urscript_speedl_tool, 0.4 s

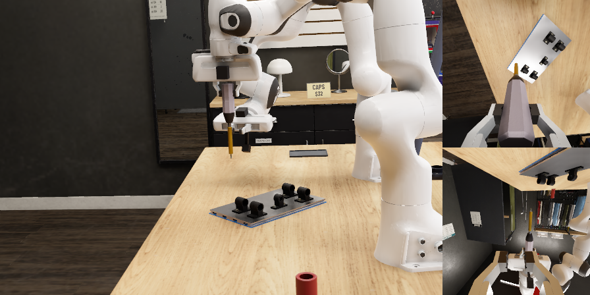R 31 414 2106, -35 18 -92, 93 0 -36, 22. L 7 256 1883, 1 100 2, 96 0 -28, 33. Camera 600, -1 22 98, 100 5 0

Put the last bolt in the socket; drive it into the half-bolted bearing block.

speedl(in_tool([0.041, -0.051, -0.213, 0.00, 0.00, 0.00]), a=5) # right
rq_move(186) # right
speedl(in_tool([-0.189, 0.115, 0.076, 0.02, 0.00, -0.57]), a=5) # left
rq_move(183) # left
